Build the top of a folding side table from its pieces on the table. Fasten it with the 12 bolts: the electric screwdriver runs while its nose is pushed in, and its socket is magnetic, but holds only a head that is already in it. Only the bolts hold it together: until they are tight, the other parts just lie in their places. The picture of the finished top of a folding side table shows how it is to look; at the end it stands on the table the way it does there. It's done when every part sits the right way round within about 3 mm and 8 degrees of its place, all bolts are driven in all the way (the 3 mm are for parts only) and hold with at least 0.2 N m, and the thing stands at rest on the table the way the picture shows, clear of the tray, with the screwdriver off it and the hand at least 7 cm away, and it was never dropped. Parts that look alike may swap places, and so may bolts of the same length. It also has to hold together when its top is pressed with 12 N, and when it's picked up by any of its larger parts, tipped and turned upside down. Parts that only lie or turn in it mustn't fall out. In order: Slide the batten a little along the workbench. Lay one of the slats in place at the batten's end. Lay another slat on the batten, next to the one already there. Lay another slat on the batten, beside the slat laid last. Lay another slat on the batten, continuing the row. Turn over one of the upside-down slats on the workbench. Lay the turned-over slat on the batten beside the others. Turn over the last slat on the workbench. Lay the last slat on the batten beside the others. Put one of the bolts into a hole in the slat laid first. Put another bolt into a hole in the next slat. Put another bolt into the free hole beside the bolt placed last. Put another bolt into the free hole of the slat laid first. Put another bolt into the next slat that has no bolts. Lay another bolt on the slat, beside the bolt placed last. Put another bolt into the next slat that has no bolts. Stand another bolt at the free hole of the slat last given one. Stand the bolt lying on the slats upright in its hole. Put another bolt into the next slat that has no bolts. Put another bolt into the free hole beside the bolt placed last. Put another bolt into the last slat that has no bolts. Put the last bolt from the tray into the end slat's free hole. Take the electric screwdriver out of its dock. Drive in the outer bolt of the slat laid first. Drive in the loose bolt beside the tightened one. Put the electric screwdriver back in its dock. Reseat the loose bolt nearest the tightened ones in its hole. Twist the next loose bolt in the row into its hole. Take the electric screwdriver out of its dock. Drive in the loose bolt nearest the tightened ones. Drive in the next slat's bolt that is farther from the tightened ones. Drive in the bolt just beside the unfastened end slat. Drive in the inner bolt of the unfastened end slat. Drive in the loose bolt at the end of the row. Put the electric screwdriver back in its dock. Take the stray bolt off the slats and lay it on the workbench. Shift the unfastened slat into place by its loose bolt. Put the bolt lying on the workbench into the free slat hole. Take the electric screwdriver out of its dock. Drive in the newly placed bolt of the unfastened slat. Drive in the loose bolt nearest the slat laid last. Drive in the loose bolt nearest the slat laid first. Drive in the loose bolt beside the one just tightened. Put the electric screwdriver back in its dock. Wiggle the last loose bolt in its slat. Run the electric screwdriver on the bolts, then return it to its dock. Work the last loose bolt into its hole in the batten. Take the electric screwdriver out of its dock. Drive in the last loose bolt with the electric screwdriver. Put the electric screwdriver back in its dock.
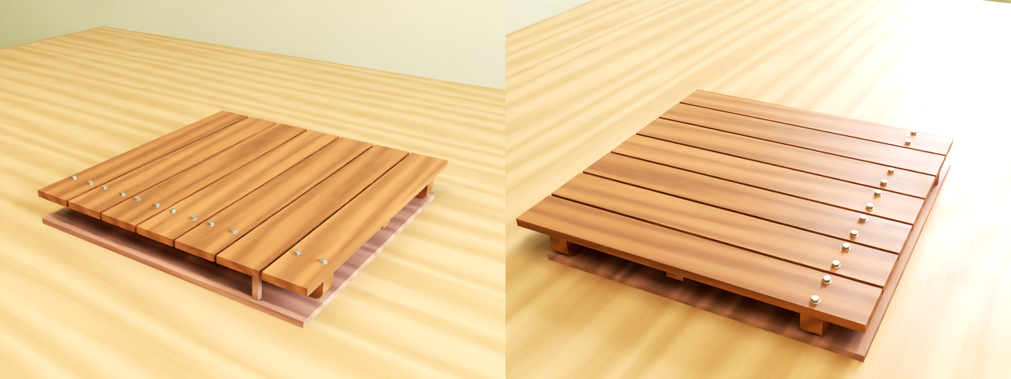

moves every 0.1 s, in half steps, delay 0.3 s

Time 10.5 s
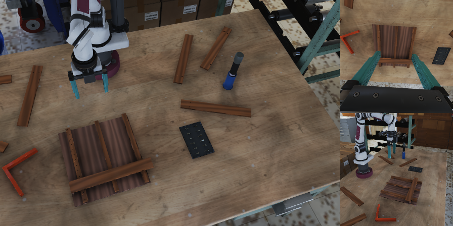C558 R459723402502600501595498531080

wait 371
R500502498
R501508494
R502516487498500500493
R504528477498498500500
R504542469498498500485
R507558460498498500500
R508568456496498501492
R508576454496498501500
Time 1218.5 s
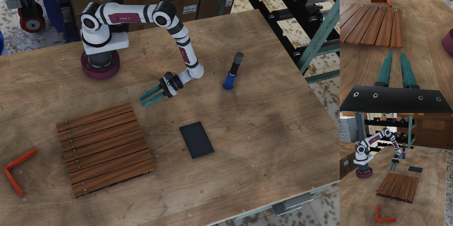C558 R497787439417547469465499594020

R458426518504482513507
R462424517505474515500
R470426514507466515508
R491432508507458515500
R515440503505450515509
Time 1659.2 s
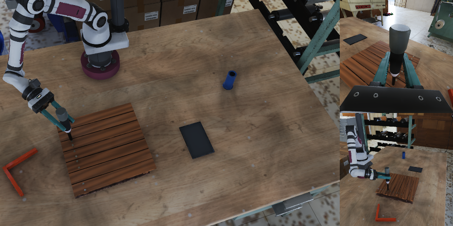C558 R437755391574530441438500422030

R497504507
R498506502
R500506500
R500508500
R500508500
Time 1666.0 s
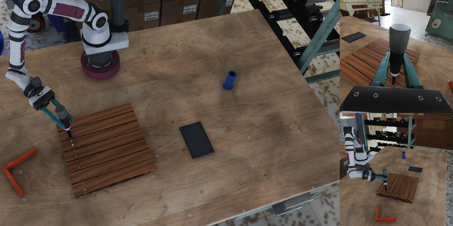C558 R436760394573529438435500424030

hold
hold
hold
hold
hold
hold
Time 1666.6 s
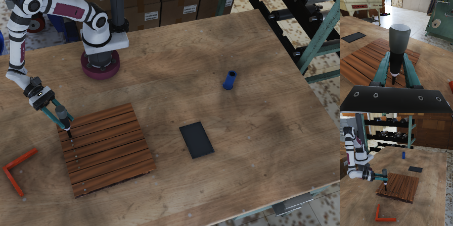C558 R436760394573529438435500424030

hold
hold
hold
hold
hold
hold
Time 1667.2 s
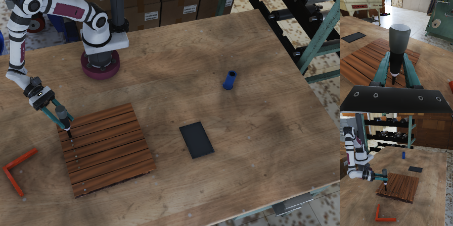C558 R436760394573529438435500424030

hold
hold
hold
hold
hold
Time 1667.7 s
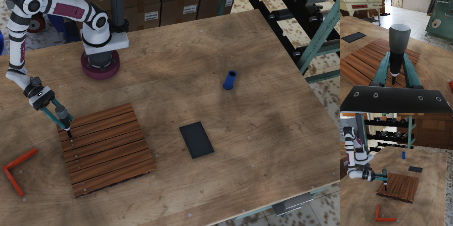C558 R436760394573529438435500424030

hold
hold
hold
hold
hold
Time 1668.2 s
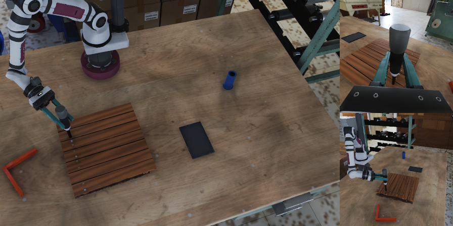C558 R436760394573529438435500424030

hold
hold
hold
hold
hold
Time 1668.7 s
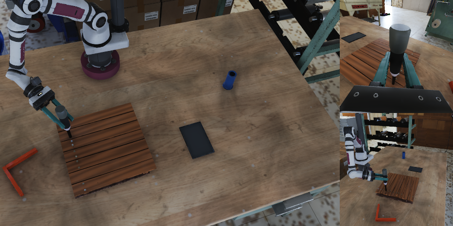C558 R436760394573529438435500424030

hold
hold
hold
hold
hold
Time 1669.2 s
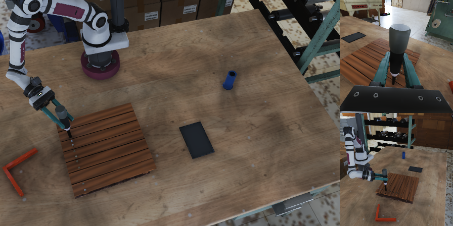C558 R436760394573529438435500424030

hold
hold
hold
hold
hold
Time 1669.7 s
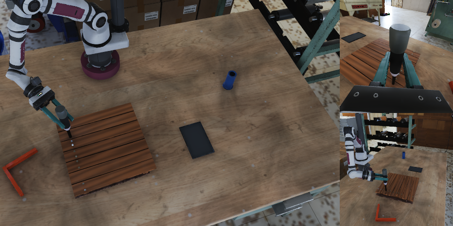C558 R436760394573529438435500424030

hold
hold
hold
hold
hold
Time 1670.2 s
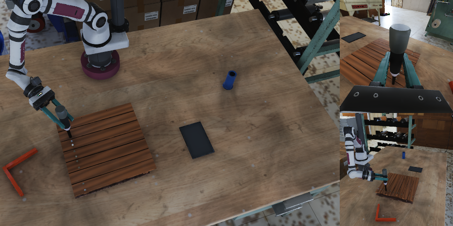C558 R436760394573529438435500424030

hold
hold
hold
hold
hold
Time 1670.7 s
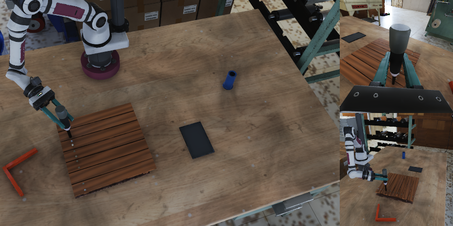C558 R436760394573529438435500424030

hold
hold
hold
hold
hold
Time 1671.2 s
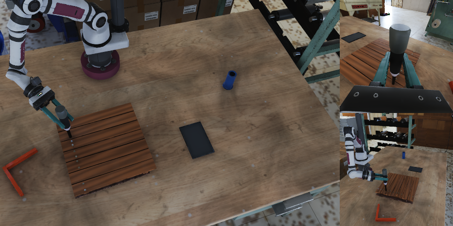C558 R436760394573529438435500424030

hold
hold
R500502500
R500498500
R500496500
R500498500
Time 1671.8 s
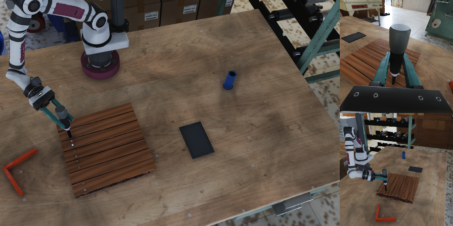C558 R436759394573529438435500424030

R500500500500496502500
R500500502500492502500
R500500502500492500500
R500498500
R500496500
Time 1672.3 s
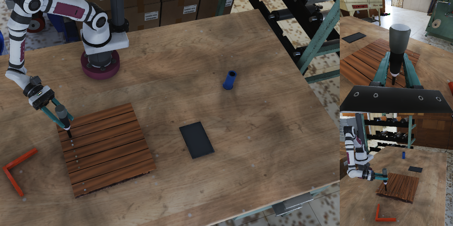C558 R436759394574530440437500422030

R500494500
hold
hold
hold
hold
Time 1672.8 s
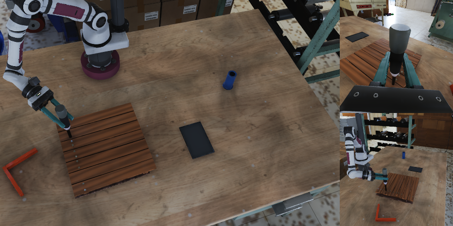C558 R436758394575530442439500421030

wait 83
R500496500
R500492500
R500486500
R500480500
R502480498
R504488489
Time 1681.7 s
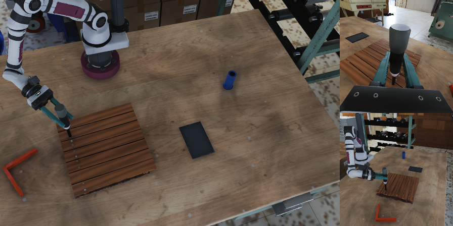C558 R436756394575530442439500421030

R508496478500502500500
R512500463
R516500452500502500500
R517500450498504500500
R517498450498506500500
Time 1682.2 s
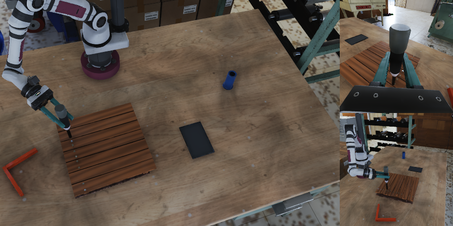C558 R438754390575530441438500421030

R519498448
R519498450500504500500
R517498450500504500500
R515498457500504500500
R509500470
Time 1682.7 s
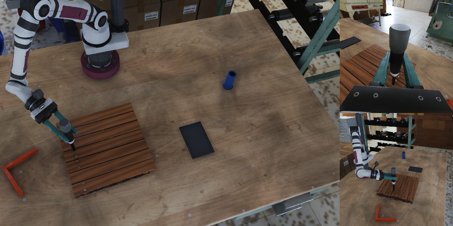C558 R443754376574530439436500423030

R505500483
hold
hold
hold
hold
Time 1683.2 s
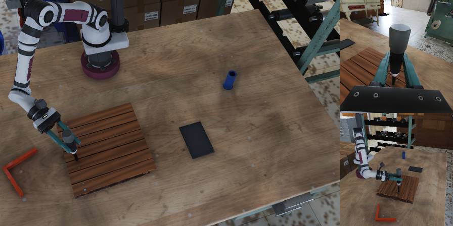C558 R446754369573530438435500424030

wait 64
R500502500
R500508500
R500512500
R498512500
R498512500
R500510500
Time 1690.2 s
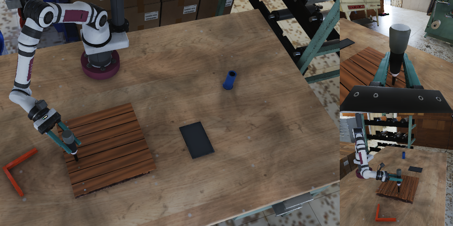C558 R446756369573530438435500424030

R500508500
R500508500
R500510500
R502510500
hold
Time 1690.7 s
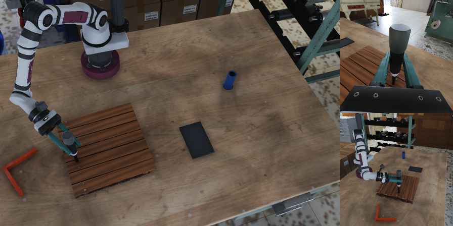C558 R446758369573530438435500424030

hold
hold
hold
hold
R500506502
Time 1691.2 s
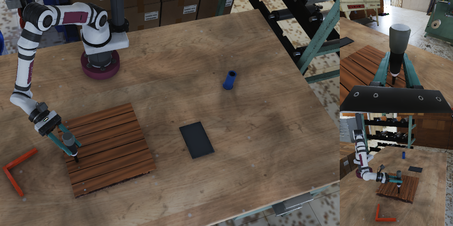C558 R446758369573530438435500424030

hold
R500506500
hold
R502506500
hold
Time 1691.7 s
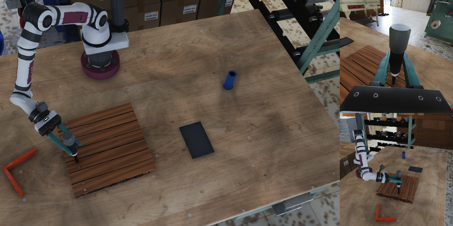C558 R446758369573530438435500424030

R500506500
hold
hold
hold
hold
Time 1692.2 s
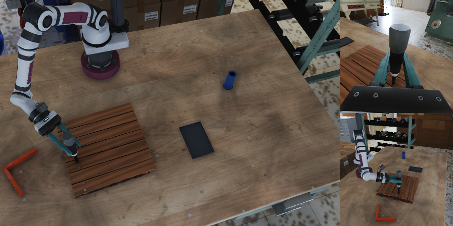C558 R445759369573530438435501424030

R502506502
hold
hold
hold
R500506500
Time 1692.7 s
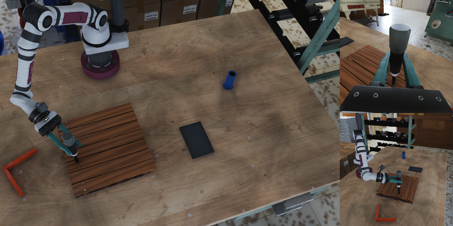C558 R446759369573530438435500424030

hold
hold
hold
hold
R502506500
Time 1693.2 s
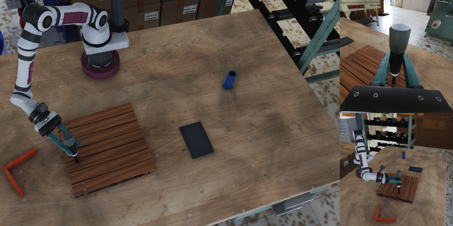C558 R446759369573530438435500424030

hold
hold
hold
hold
hold
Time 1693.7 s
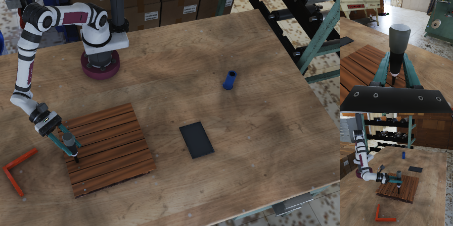C558 R446759369573530438435500424030

hold
R500506502
hold
R500506500
hold
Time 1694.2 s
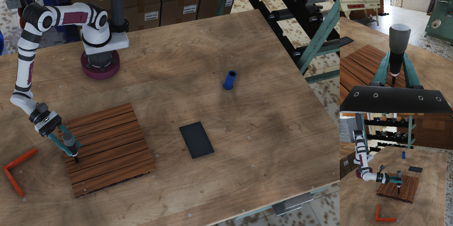C558 R446759369573530438435500424030

hold
hold
R500506500
hold
hold
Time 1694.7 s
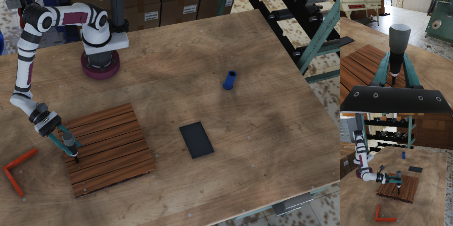C558 R446759369573530439436500424029

hold
hold
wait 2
R502506500
hold
R500506500
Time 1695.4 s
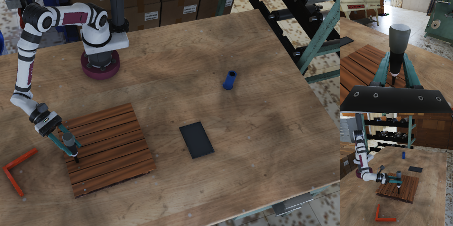C558 R446759369573530438435500424029

hold
hold
hold
hold
hold
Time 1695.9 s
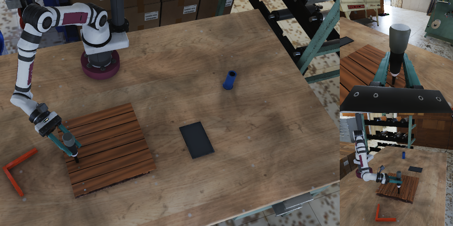C558 R446760369573530438435500424029

hold
hold
hold
hold
hold
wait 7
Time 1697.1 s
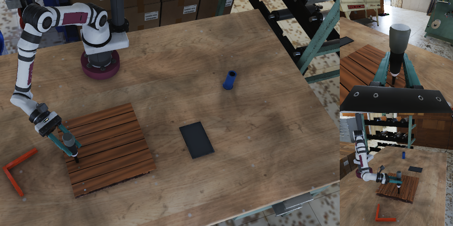C558 R446760369573530438435500424029

hold
hold
hold
hold
hold
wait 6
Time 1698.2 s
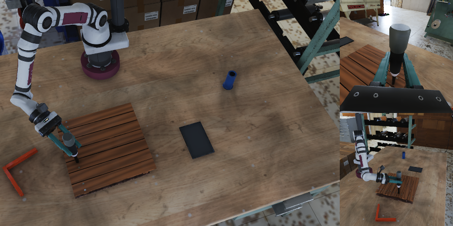C558 R446760369573530438435500424029

hold
hold
hold
hold
hold
hold
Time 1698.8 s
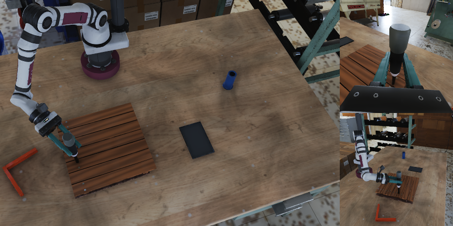C558 R446760369573530438435500424029

hold
hold
hold
hold
hold
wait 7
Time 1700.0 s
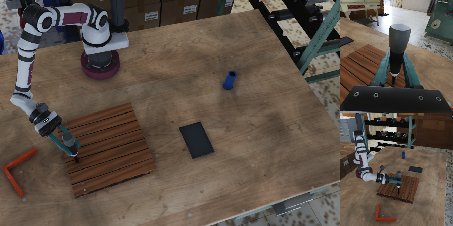C558 R446760369573530438435500424029

hold
hold
hold
hold
hold
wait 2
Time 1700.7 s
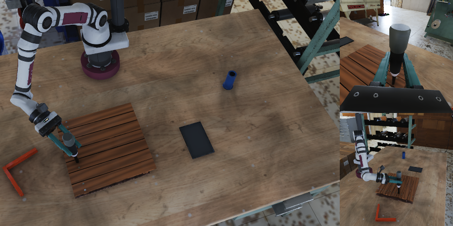C558 R446760369573530438435500424029

hold
hold
hold
hold
hold
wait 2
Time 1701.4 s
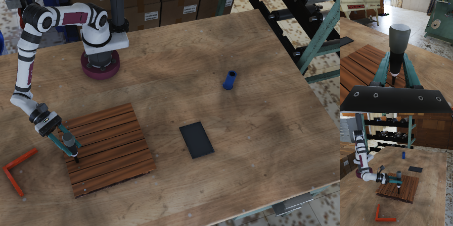C558 R446760369573530438435500424029

hold
hold
hold
hold
hold
hold
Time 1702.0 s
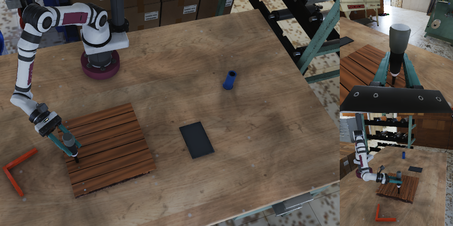C558 R446760369573530438435500424029

R502502500
R502498500
R500498500
R500500502
R502500502500496500500
